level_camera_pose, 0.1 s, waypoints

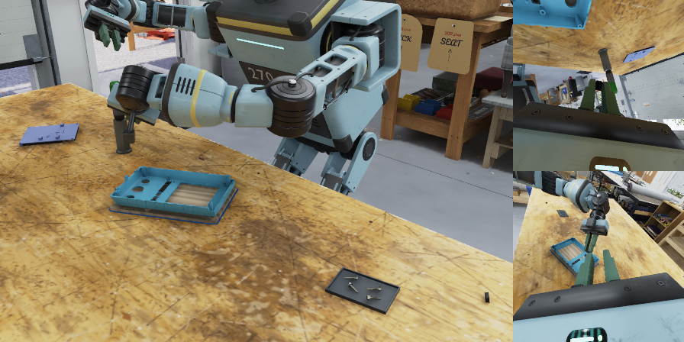R -369 261 1288, 32 34 -88, -76 -47 -45, 18. L -297 406 1141, -26 57 78, -91 -42 1, 12. Base. Camera 597, 0 44 90, 100 1 0
R408565572532534412424453455018 L426601535474557578409458501012 B500500500

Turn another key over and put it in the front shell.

R408565572532535412424453454018 L433619523490594531404483522000 B500499500
